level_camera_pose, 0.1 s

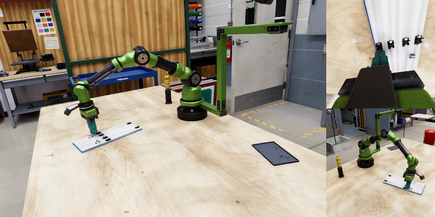R -379 443 999, 6 100 5, 64 0 -77, 5. Camera 473, -3 33 94, 100 8 0
R405611500506600505564500423005

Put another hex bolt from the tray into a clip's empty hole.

R405611500506600505564500423000
